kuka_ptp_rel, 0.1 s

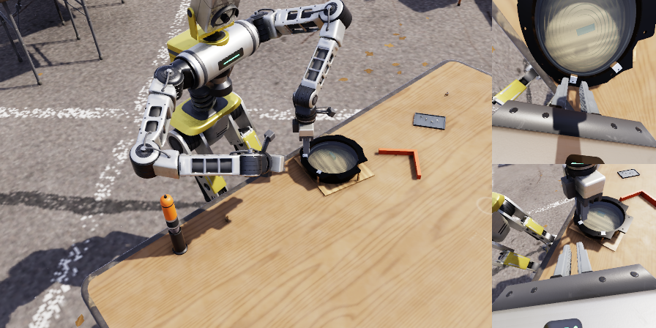R joints 71 57 -80 100 -49 65 -84, 402 -120 167, -21 78 -59, 94 33 11, 12. L joints 111 14 -127 106 -78 55 -60, 388 49 93, 2 1 -100, 62 -79 1, 22. Torso joints 375. Base. Camera 1128 -946 1188, -53 50 -68, 74 67 -8

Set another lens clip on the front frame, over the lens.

R: PTP_REL {A1 0.11, A2 0.19, A3 -0.04, A4 0.19, A5 -0.39, A6 0.10, A7 -0.23}
R: GRIP(16.0)
